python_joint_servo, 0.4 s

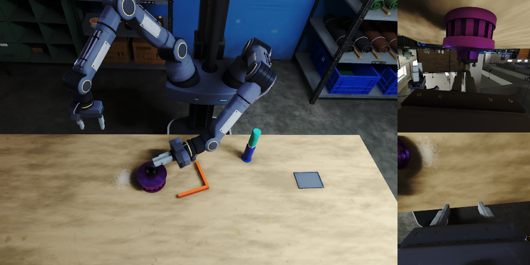R joints 34 27 -1 80 -18 62 -28, 435 -518 152, 0 0 -100, 0 -100 0, 68. L joints -18 78 9 72 114 38 17, 585 -258 119, 35 -92 -16, 94 35 3, 8. Torso joints 480. Base. Camera 1146 -197 987, -63 10 -77, 5 100 8
right.servo_j([0.600, 0.479, -0.011, 1.395, -0.318, 1.080, -0.483])
right.gripper.move(0.068)
left.servo_j([-0.318, 1.356, 0.159, 1.263, 1.983, 0.665, 0.297])
left.gripper.move(0.008)
torso.move(0.480)
base.move(0.000, 0.000, 0.000)

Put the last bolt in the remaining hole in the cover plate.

right.servo_j([0.600, 0.478, -0.010, 1.395, -0.316, 1.079, -0.484])
left.servo_j([-0.315, 1.372, 0.158, 1.256, 1.985, 0.670, 0.286])
left.gripper.move(0.000)
